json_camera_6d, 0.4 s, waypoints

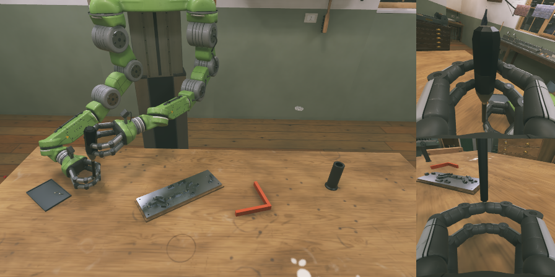R -416 159 956, 81 51 -29, -53 46 -71, 0, tips 18 -6 130, 18 6 131, -18 5 130, -18 -5 130. L -376 19 841, -74 40 -54, -66 -60 45, 27, tips 18 21 146, 18 -22 146, -18 -22 146, -18 21 145. Base. Camera 717, 1 -84 -55
{"right": {"position": [-0.416, 0.159, 0.956], "rotation": [0.227, -0.729, -0.646, -0.535, 0.461, -0.708], "gripper": 0.000, "thumb": [0.018, -0.006, 0.130], "index": [0.018, 0.006, 0.131], "middle": [-0.018, 0.005, 0.130], "ring": [-0.018, -0.005, 0.130]}, "left": {"position": [-0.376, 0.019, 0.841], "rotation": [0.145, -0.692, -0.708, -0.655, -0.603, 0.455], "gripper": 0.027, "thumb": [0.018, 0.021, 0.146], "index": [0.018, -0.022, 0.146], "middle": [-0.018, -0.022, 0.146], "ring": [-0.018, 0.021, 0.145]}, "base": [0.000, 0.000, 0.000]}

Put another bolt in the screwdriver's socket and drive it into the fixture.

{"right": {"position": [-0.414, 0.152, 0.951], "rotation": [0.226, -0.730, -0.645, -0.534, 0.461, -0.709], "gripper": 0.000, "thumb": [0.018, 0.005, 0.122], "index": [0.018, -0.014, 0.115], "middle": [-0.018, -0.013, 0.116], "ring": [-0.018, 0.013, 0.117]}, "left": {"position": [-0.376, 0.019, 0.841], "rotation": [0.140, -0.691, -0.709, -0.661, -0.599, 0.452], "gripper": 0.012, "thumb": [0.018, -0.009, 0.131], "index": [0.019, 0.021, 0.121], "middle": [-0.018, 0.019, 0.123], "ring": [-0.018, -0.021, 0.120]}, "base": [0.000, 0.000, 0.000]}
